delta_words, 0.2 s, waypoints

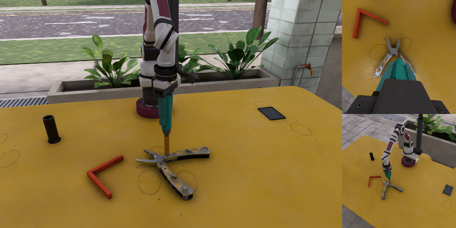R -19 377 662, -2 100 2, 48 0 88, 30. Camera 548, 0 48 88, 100 0 0

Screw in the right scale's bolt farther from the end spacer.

R down 4 tipaway 0 close 30
